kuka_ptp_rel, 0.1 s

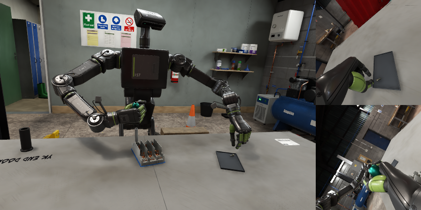R joints 58 43 -89 83 11 61 151, 415 -46 224, -64 72 27, 76 65 4, 0, tips 35 64 103, 20 38 68, 6 37 68, -9 33 63, -22 31 61. L joints 35 58 -41 95 43 -59 37, 537 371 61, 1 0 -100, -99 -10 -1, 2, tips 15 -34 124, 16 -60 126, 6 -44 74, -10 -40 66, -21 -39 60. Torso joints 405. Base. Camera 1237 -176 441, -94 22 -25, 21 98 6

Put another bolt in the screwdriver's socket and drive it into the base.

R: PTP_REL {A1 -0.23, A2 -0.11, A3 -0.04, A4 -0.29, A5 -0.04, A6 0.21, A7 -0.20}
L: PTP_REL {A1 0.08, A2 -0.07, A3 -0.03, A4 -0.11, A5 0.04, A6 -0.09, A7 -0.08}
L: GRIP(2.8)
